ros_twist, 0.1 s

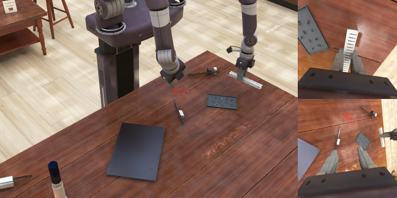R 377 -87 253, -18 50 -84, 7 86 50, 55. L 418 347 79, 0 -5 -100, -15 99 -5, 22. Base. Camera 1261 -1045 1218, -57 52 -64, 67 75 1

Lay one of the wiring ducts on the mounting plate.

right_twist: {linear: {x: 0.066, y: 0.053, z: -0.045}, angular: {x: 0.50, y: -0.43, z: -0.25}}
right_gripper: {position: 0.049}
left_twist: {linear: {x: 0.028, y: -0.108, z: 0.028}, angular: {x: -0.20, y: 0.06, z: 0.72}}
left_gripper: {position: 0.015}
cmd_vel: {linear: {x: 0.000, y: 0.000}, angular: {z: 0.00}}
